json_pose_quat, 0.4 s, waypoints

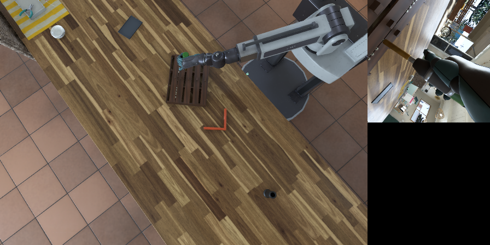R 646 -412 203, 4 -97 -26, 99 8 -14, 0, tips 65 96 78, 21 46 89, 5 36 83, -11 36 79, -28 42 75. Base. Camera 1005 122 1434, -11 -17 -98, -79 61 -2
{"arm": {"position": [0.646, -0.412, 0.203], "rotation": [0.409, 0.506, 0.610, -0.453], "gripper": 0.000, "thumb": [0.065, 0.096, 0.078], "index": [0.021, 0.046, 0.089], "middle": [0.005, 0.036, 0.083], "ring": [-0.011, 0.036, 0.079], "little": [-0.028, 0.042, 0.075]}, "base": [0.000, 0.000, 0.000]}

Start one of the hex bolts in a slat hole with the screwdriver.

{"arm": {"position": [0.627, -0.488, 0.190], "rotation": [0.387, 0.533, 0.587, -0.470], "thumb": [0.065, 0.095, 0.079], "index": [0.022, 0.044, 0.083], "middle": [0.005, 0.036, 0.077], "ring": [-0.011, 0.035, 0.073], "little": [-0.028, 0.042, 0.073]}}
